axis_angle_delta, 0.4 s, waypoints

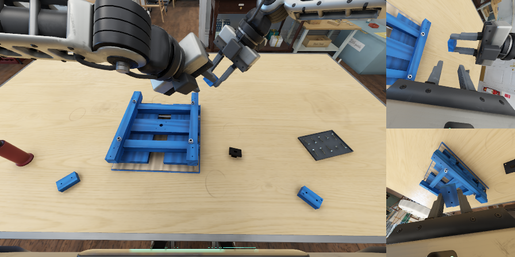R 506 -59 202, -4 54 -84, -63 -67 -40, 32. L 424 -24 244, 52 -52 -68, 2 -79 61, 37. Base. Head 0 52. Camera 115 0 459, 61 0 -79, 0 -100 0

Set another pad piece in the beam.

right position: 4.3 3.1 -3.7; rotation: -0.64 -0.35 0.68 28.9; gripper: 0.0
left position: -3.2 7.4 -1.7; rotation: 0.84 0.17 -0.52 15.5
base: 0.0 0.0 0.0
